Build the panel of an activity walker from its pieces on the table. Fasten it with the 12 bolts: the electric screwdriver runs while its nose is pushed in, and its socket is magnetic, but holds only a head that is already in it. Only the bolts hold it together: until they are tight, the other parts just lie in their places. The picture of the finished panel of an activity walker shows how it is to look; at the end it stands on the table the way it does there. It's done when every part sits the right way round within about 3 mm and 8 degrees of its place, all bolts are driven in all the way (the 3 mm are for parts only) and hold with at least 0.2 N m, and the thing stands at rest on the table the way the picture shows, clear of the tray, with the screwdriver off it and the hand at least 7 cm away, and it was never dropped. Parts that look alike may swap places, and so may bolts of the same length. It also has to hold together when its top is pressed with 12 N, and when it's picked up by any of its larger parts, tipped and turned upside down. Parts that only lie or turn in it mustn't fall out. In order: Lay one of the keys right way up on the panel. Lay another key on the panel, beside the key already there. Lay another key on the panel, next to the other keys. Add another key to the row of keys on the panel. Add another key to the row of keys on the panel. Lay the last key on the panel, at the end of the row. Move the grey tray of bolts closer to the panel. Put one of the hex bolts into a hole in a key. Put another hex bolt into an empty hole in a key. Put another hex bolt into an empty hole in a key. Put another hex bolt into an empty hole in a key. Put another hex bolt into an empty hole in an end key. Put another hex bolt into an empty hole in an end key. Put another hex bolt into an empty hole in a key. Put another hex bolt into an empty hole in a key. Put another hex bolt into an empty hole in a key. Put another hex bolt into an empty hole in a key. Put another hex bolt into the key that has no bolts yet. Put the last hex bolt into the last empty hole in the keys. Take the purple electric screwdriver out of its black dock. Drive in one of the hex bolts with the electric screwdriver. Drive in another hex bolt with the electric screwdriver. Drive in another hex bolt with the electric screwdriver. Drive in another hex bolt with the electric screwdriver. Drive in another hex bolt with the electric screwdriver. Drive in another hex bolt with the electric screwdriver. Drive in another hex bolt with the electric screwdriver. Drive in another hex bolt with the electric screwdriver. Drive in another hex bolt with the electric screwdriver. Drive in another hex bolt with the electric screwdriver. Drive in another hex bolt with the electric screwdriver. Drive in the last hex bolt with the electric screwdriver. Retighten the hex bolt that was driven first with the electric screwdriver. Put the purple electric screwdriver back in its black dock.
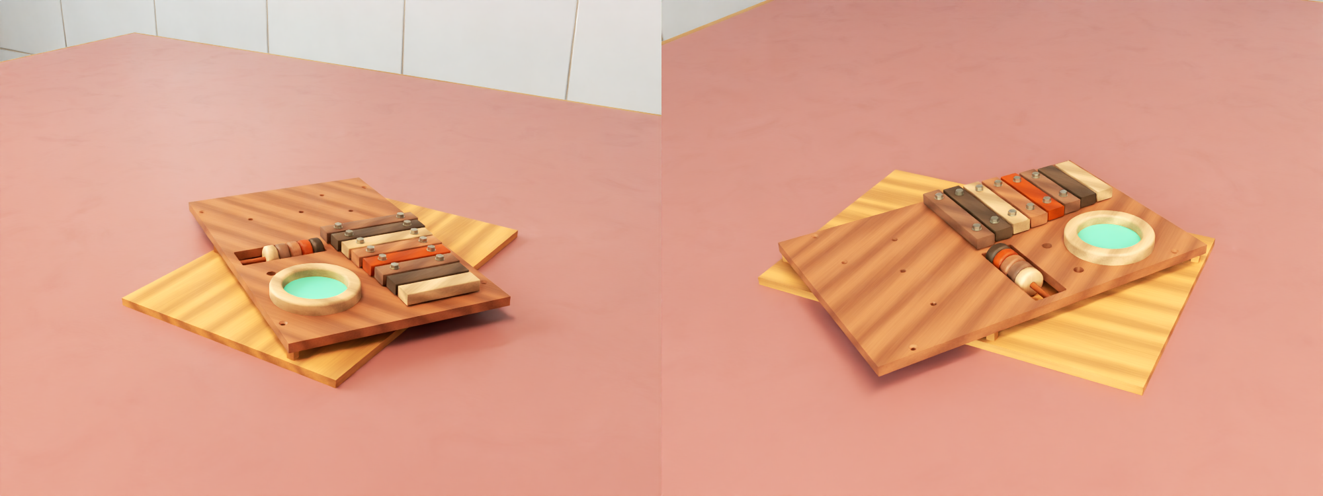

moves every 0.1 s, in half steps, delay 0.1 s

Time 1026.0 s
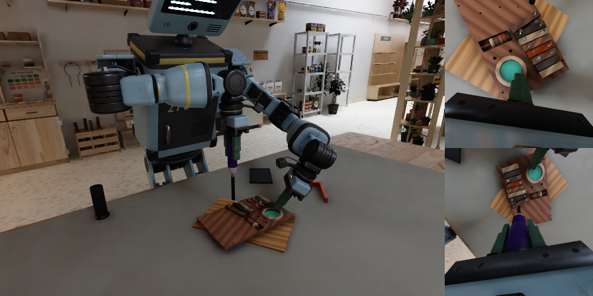C518 R505564426501600500548500413034e432510401 L539607424447584507512500599000e560548495

hold
hold
hold
hold
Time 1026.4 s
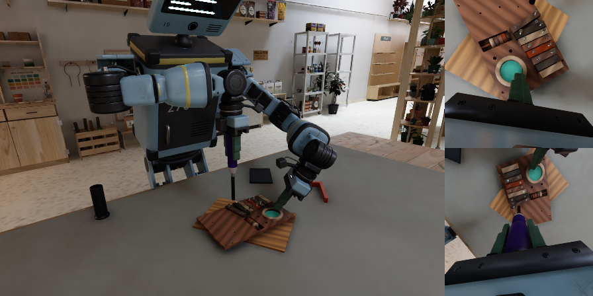C518 R505564426501600500548500413034e432510401 L539607424447584507512500599000e560548495

hold
hold
hold
hold
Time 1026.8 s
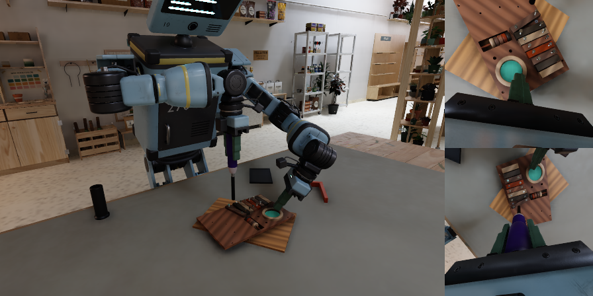C518 R505564426501600500548500413034e432510401 L539607424447584507512500599000e560548495

hold
hold
hold
hold
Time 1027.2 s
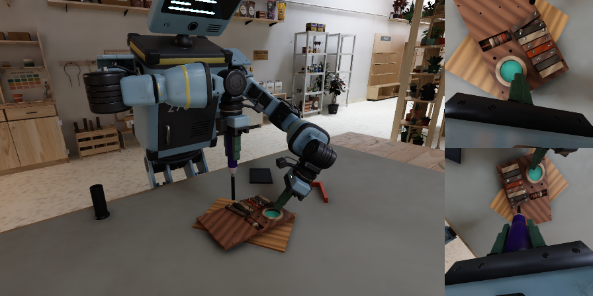C518 R505564426501600500548500413034e432510401 L539607424447584507512500599000e560548495

hold
hold
hold
hold
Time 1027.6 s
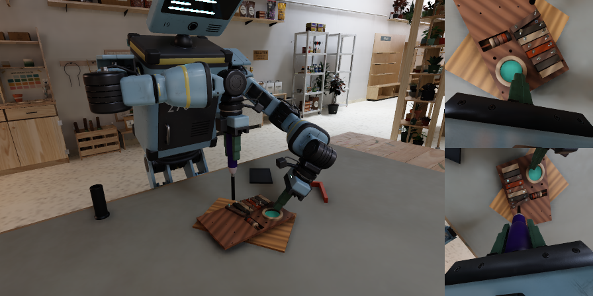C518 R505564426501600500548500413034e432510401 L539607424447584507512500599000e560548495

hold
hold
L501518504
hold
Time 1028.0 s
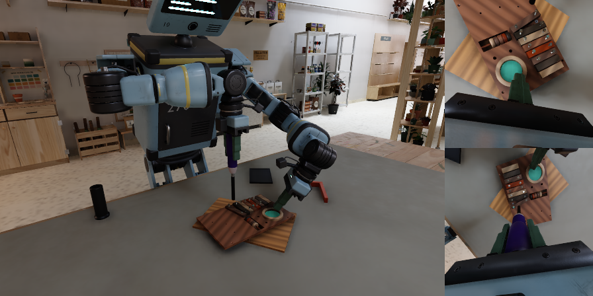C518 R505564426501600500548500413034e432510401 L539607424447584507512500599000e560548496

hold
hold
hold
hold
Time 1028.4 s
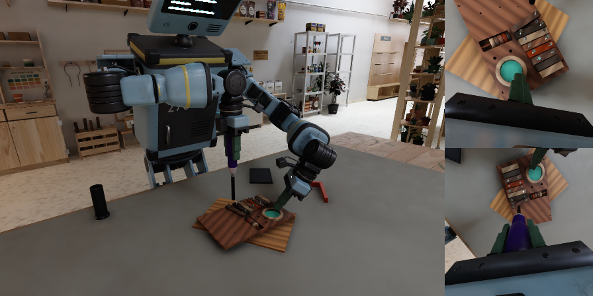C518 R505564426501600500548500413034e432510401 L539607424447584506512500599000e560548496

hold
hold
hold
hold
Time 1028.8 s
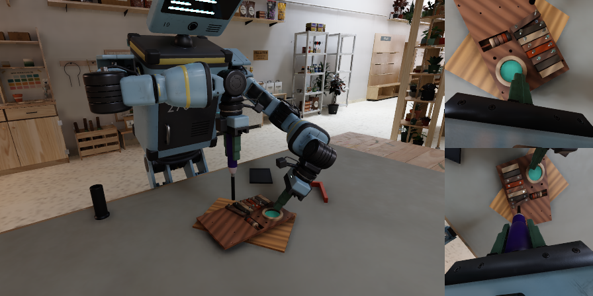C518 R505564426501600500548500413034e432510401 L539607424447584506512500599000e560548496

hold
hold
hold
hold
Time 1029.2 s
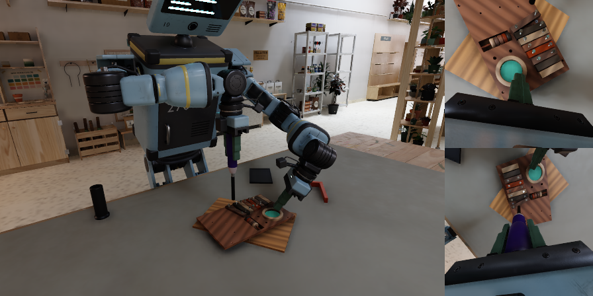C518 R505564426501600500548500413034e432510401 L539607424447584506512500599000e560548496

hold
hold
hold
hold
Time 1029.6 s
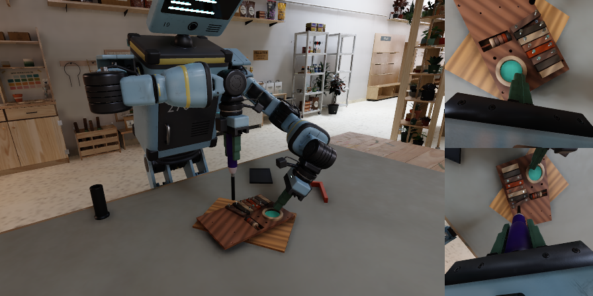C518 R505564426501600500548500413034e432510401 L539607424447584506512500599000e560548496

hold
hold
hold
hold
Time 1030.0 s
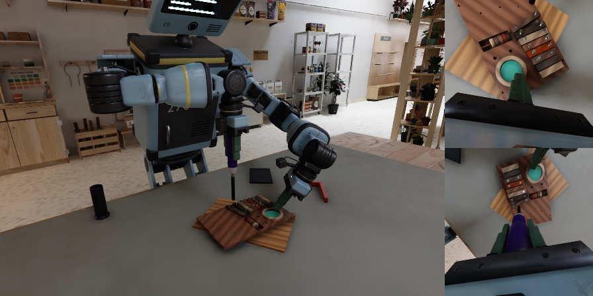C518 R505564426501600500548500413034e432510401 L539607424447584506512500599000e560548496

hold
hold
hold
hold
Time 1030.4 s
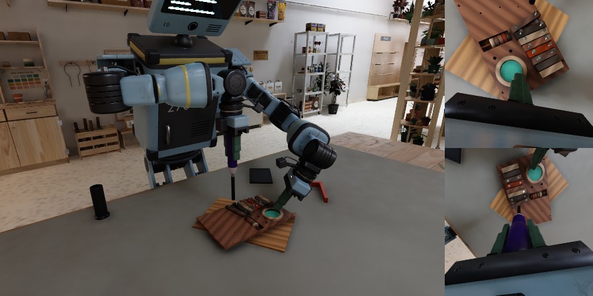C518 R505564426501600500548500413034e432510401 L539607424447584506512500599000e560548496

hold
hold
hold
hold
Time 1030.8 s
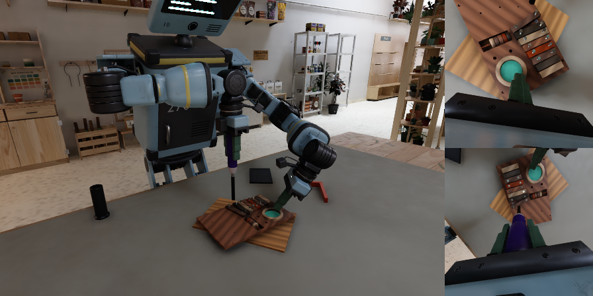C518 R505564426501600500548500413034e432510401 L539607424447584506512500599000e560548496

hold
hold
hold
hold
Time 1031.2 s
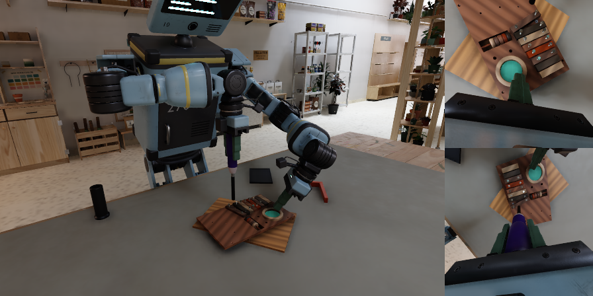C518 R505564426501600500548500413034e432510401 L539607424447584506512500599000e560548496

hold
hold
hold
hold
